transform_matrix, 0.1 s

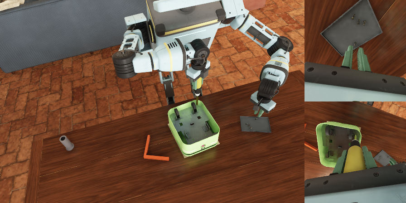R 380 -37 1040, 0 0 -100, -49 87 0, 36. L 493 262 819, 0 0 -100, -93 -37 0, 13. Base. Camera 1095 -323 1862, -64 5 -77, 23 97 -13
right matrix: -0.869 -0.495 -0.001 0.380 -0.495 0.869 0.000 -0.037 0.001 0.001 -1.000 1.040; gripper: 0.036
left matrix: 0.366 -0.931 0.002 0.493 -0.931 -0.366 0.000 0.262 0.000 -0.002 -1.000 0.819; gripper: 0.013
base: 0.000 0.000 0.000

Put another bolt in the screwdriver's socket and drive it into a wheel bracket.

right matrix: -0.869 -0.495 -0.001 0.381 -0.495 0.869 0.001 -0.039 0.001 0.001 -1.000 1.032; gripper: 0.026
left matrix: 0.366 -0.931 0.003 0.494 -0.931 -0.366 0.000 0.258 0.001 -0.002 -1.000 0.804; gripper: 0.010
